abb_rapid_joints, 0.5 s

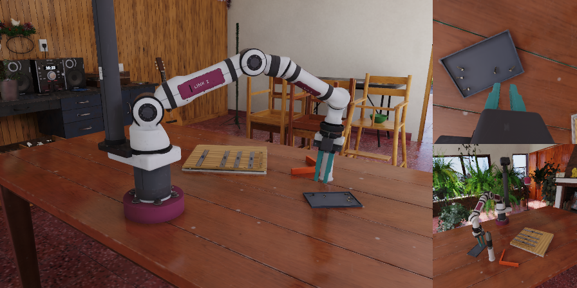R joints 42 61 58 -21 80 103, 385 -332 55, -6 10 -99, -21 97 11, 16. Camera -596 -710 457, 75 60 -28, 63 -78 -1
MoveAbsJ [41.7,61.3,58.0,-20.5,79.6,102.6], vmax, fine, tool0;
g_MoveTo 16.2;

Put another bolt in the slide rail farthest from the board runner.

MoveAbsJ [40.3,63.5,56.0,-26.5,76.2,112.8], vmax, fine, tool0;
